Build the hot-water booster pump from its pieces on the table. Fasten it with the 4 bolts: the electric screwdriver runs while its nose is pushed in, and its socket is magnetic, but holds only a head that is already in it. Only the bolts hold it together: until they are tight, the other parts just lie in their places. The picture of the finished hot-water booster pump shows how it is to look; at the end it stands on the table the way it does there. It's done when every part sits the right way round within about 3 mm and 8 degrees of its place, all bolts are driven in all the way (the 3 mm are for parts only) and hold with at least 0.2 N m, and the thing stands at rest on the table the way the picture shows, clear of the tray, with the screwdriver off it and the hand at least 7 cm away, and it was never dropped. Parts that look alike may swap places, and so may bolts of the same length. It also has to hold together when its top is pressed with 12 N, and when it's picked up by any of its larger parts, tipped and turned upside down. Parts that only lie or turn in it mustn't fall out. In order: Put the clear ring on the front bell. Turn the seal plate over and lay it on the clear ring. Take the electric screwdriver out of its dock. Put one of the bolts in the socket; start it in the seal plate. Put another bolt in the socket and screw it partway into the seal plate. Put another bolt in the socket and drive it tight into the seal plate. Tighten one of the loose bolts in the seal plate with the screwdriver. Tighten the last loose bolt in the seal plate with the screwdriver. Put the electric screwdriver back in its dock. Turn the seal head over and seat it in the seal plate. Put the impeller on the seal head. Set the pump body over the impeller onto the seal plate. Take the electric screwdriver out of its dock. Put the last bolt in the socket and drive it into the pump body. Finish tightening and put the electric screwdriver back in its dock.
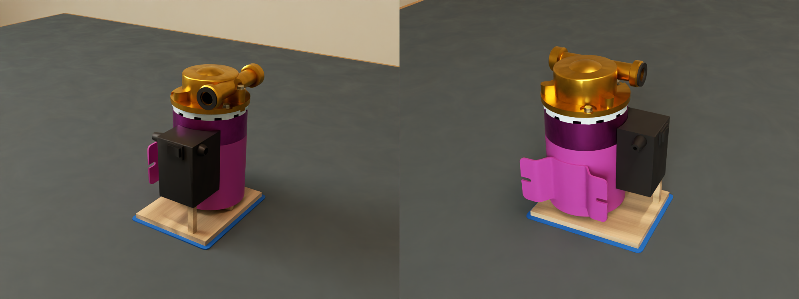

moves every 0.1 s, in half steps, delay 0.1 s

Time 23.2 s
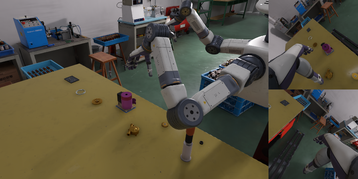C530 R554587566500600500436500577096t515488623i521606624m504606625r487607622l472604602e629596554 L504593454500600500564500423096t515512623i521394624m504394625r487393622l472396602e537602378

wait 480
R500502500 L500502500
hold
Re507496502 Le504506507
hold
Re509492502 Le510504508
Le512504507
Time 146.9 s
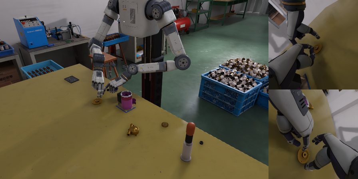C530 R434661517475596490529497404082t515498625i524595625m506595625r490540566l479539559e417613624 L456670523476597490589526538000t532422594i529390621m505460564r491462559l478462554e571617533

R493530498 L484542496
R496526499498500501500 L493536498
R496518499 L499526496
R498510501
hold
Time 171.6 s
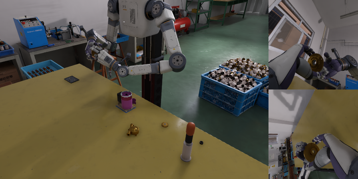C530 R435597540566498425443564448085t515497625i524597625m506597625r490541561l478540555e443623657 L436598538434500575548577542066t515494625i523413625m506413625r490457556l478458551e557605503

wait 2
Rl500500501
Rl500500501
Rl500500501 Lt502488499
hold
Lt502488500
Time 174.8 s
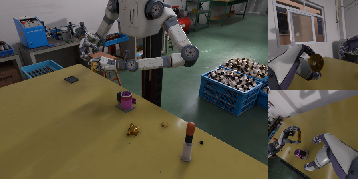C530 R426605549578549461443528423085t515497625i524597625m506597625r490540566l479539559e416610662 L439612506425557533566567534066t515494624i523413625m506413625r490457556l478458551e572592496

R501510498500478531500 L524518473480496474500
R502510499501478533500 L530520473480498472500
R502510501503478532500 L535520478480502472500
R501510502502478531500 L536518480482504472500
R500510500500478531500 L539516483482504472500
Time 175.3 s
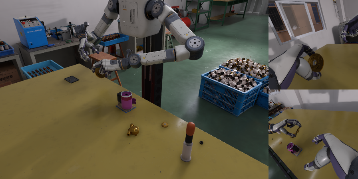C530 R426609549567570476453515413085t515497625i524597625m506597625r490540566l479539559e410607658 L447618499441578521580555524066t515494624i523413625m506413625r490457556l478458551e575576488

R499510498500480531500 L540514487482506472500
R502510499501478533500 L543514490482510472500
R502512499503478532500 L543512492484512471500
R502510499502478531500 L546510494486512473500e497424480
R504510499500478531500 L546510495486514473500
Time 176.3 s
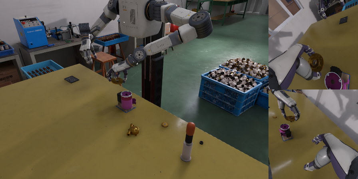C530 R426616549524597497487500401085t515497625i524597625m506597625r490540566l479539559e402602650 L472630496485599506598515491066t515494624i523413625m506413625r490457556l478458551e575548480

R504512501502482529500 L539550506493516481500m500505499
R502508501501484525500 L535546505494514485500
R504508501499486519500 L528538505494512487500
R502506501500488516500 L522532506497510488500
R500506500502490514500 L516524506498508492500
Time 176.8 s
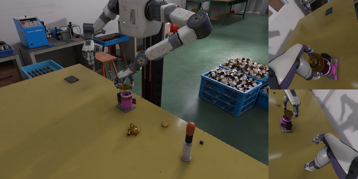C530 R426618550504600499501499400085t515497625i524597625m506597625r490540566l479539559e400601647 L481641497499600501598501479066t515494624i523413625m506413625r490457556l478458551e573549479

R500504500501492510500 L509516504499506496500
hold
hold
hold
hold
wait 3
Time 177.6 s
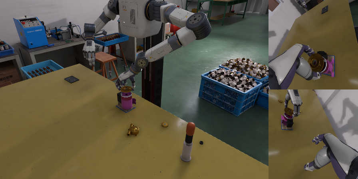C530 R426619550500600500504500400085t515497625i524597625m506597625r490540566l479539559e400600647 L482643498501600501597499477066t515494624i523413625m506413625r490457556l478458551e573550479

hold
hold
Li500506500
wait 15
L500502500
L500510500496500501500
L498518501494502502500
L498520501
L498518501
L500514500
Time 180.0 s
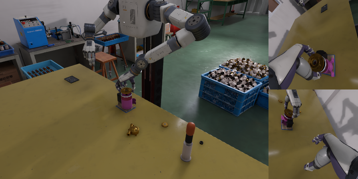C530 R426619550500600500504500400085t515497625i524597625m506597625r490540566l479539559e400600647 L482646498500600498597499476066t515494624i523413625m506413625r490457556l478458551e571552479

L500510500
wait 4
Lt501489500
hold
hold
hold
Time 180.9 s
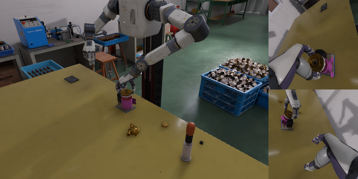C530 R426619550500600500504500400085t515497625i524597625m506597625r490540566l479539559e400600647 L482648498500600498597500476066t516494624i523413625m506413625r490457556l478458551e570552478

hold
hold
hold
hold
hold
hold
hold
hold
hold
hold
hold
L498500501
hold
hold
hold
hold
hold
hold
hold
hold
hold
hold
hold
hold
hold
hold
Lt500489500
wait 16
L500502500
L500504500
L498504501
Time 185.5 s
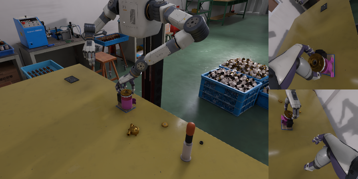C530 R426619550500600500504500400085t515497625i524597625m506597625r490540566l479539559e400600647 L482649498500600498597499476066t516494624i523413625m506413625r490457556l478458551e570553478

L498504501
L500504500
hold
L502500499
hold
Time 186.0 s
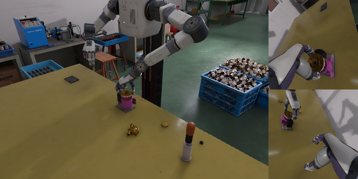C530 R426619550500600500504500400085t515497625i524597625m506597625r490540566l479539559e400600647 L482650498500600498597499476066t516494624i523413625m506413625r490457556l478458551e570553478

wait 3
Lt500492500i500504500m500503500
Lt500498500i500501500m500501500
Lt500501500i500499500m500499500
Lt500503500i500497500m500497500
Lt500505500i500494500m500494500
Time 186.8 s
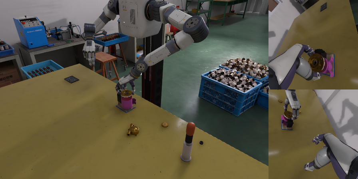C530 R426619550500600500504500400085t515497625i524597625m506597625r490540566l479539559e400600647 L482650498500600498597500476069t515496624i524412625m506412625r490457556l478458551e570553478

Lt500505500m500494500r500502504l500502504
Lr500503506l500502505
Lr500501505
Lr500501506l501501504
Lr500501505l501501504
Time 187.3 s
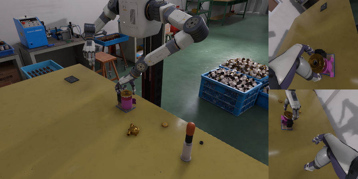C530 R426619550500600500504500400085t515497625i524597625m506597625r490540566l479539559e400600647 L482650498500600498597500476080t515501624i524406625m506406625r490459561l478460556e570553478

hold
hold
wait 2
L500498500
L500492500
L500484500
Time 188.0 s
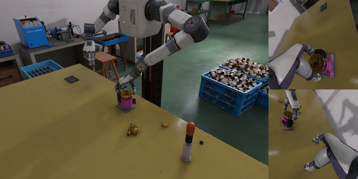C530 R426619550500600500504500400085t515497625i524597625m506597625r490540566l479539559e400600647 L482649498500600498597500476080t515501624i524406625m506406625r490460566l479461559e570553478

L500474500
L498466501
L498462501t500499500
L499462502
L500462500e512482505
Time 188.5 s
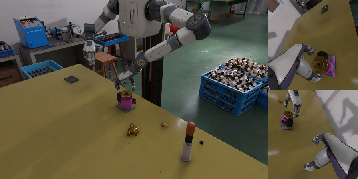C530 R426619550500600500504500400085t515497625i524597625m506597625r490540566l479539559e400600647 L482641498500600498597500476079t515500624i524406625m506406625r490460566l479461559e573550480

L500466500
L500476500
L502488501
L500494500
hold
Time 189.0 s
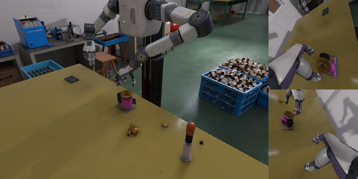C530 R426619550500600500504500400085t515497625i524597625m506597625r490540566l479539559e400600647 L482635498500600498597499476079t515500624i524406625m506406625r490460566l479461559e575547480

hold
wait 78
Lt504498501i500501500
Lt526485501i500505497m500502498r500499504l500500501
Lt550456490i499513490m499506494r499496514l498498508
Lt552431471i499509485m499506491r498483527l495492519
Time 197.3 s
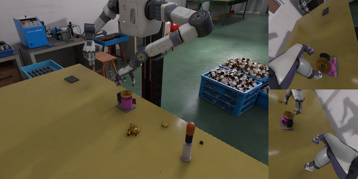C530 R426619550500600500504500400085t515497625i524597625m506597625r490540566l479539559e400600647 L482635498500600498597500476069t531493626i524410624m506407624r490460568l479461560e575547480

Lt523419455i500505485m499507488r497470531l491480526
Lt504445465m499504492r498471523l493473523
Lt492470479i500499495r499481512l494481512
Lt494490493i500501497r500488505l495491504
Lt495496498r500493503l497495501
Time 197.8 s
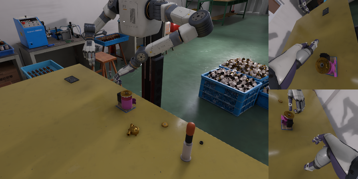C530 R426619550500600500504500400085t515497625i524597625m506597625r490540566l479539559e400600647 L482635498500600498597499476000t568406580i523419606m505416612r487426604l470435590e575547480

Ll498497501
Lt498499500
hold
L500498500
L500482500
L498464501
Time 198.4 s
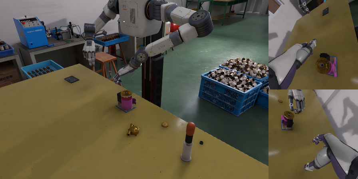C530 R426619550500600500504500400085t515497625i524597625m506597625r490540566l479539559e400600647 L482634498500600498597500476000t564404580i523420605m505416611r487422606l468432591e576547481

L498446501
L499436502
L500436500
L502444499
L502458499
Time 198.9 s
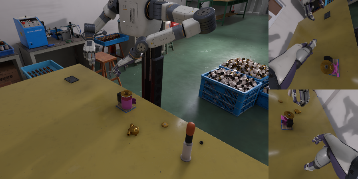C530 R426619550500600500504500400085t515497625i524597625m506597625r490540566l479539559e400600647 L481621498500600498597500476000t564404580i523420605m505416611r487422606l468432591e580544483

L500470500
L498484499
L499494498
L500500500
hold
hold
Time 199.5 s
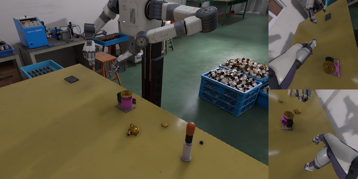C530 R426619550500600500504500400085t515497625i524597625m506597625r490540566l479539559e400600647 L482615498500600498597500476000t564404580i523420605m505416611r487422606l468432591e582543484

hold
B500503500
B500510500
B500518500
B500526500
B500534500
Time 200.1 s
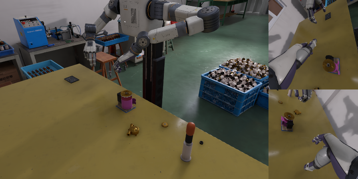C530 R429619545500600500504500400085t515497625i524597625m506597625r490540566l479539559e404600643 L485615494500600498597499476000t564404580i523420605m505416611r487422606l468432591e587543479

B501541500
B501547500
R499500498 B500554500
B500559500
B500563500
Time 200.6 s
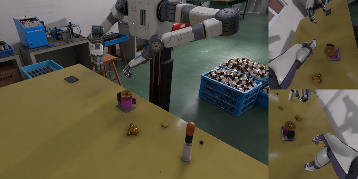C530 R444619529500600500504500400085t515497625i524597625m506597625r490540566l479539559e417600629 L500615477500600498597499476000t564404580i523420605m505416611r487422606l468432591e599543465

B500567500
B500570499
B501575499
B501576500
B500577500
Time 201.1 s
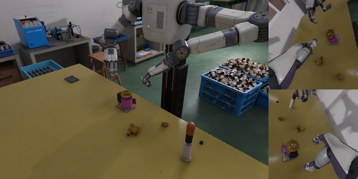C530 R468619503500600500504500400085t515497625i524597625m506597625r490540566l479539559e440599603 L524615451500600498597499476000t564404580i523420605m505416611r487422606l468432591e623543440

B500575500
B500575500
B500572500
B500571500
B500567500
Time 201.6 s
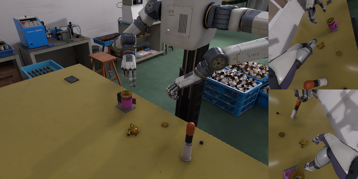C530 R497619472500600500504500400085t515497625i524597625m506597625r490540566l479539559e472599569 L553615420500600498597500476000t564404580i523420605m505416611r487422606l468432591e654543406

B500562500
B501557500
B501553500
B500546500
B499540499
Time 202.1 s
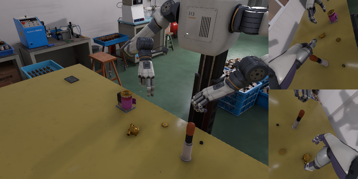C530 R516619450500600500504500400085t515497625i524597625m506597625r490540566l479539559e491599548 L572616398500600498597500476000t564404580i523420605m505416611r487422606l468432591e673543384

B500532500
B501525500
B500517500
B499508500
hold
